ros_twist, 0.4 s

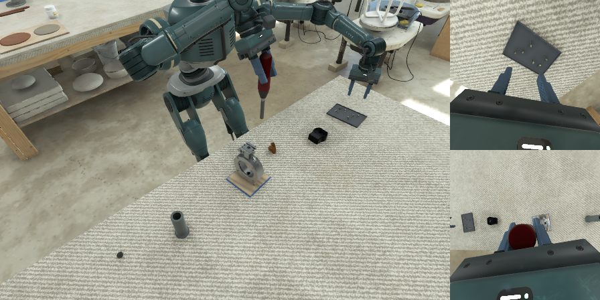R 500 -110 406, 48 8 -87, 16 -99 0, 35. L 537 418 107, 0 0 -100, -90 -43 0, 53. Base. Camera 973 -618 836, -56 40 -73, 63 78 -5

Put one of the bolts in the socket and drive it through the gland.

right_twist: {linear: {x: 0.000, y: 0.000, z: 0.000}, angular: {x: 0.00, y: 0.00, z: 0.00}}
right_gripper: {position: 0.000}
left_twist: {linear: {x: 0.009, y: -0.016, z: -0.024}, angular: {x: 0.00, y: 0.00, z: 1.23}}
left_gripper: {position: 0.047}
cmd_vel: {linear: {x: 0.000, y: 0.000}, angular: {z: 0.000}}
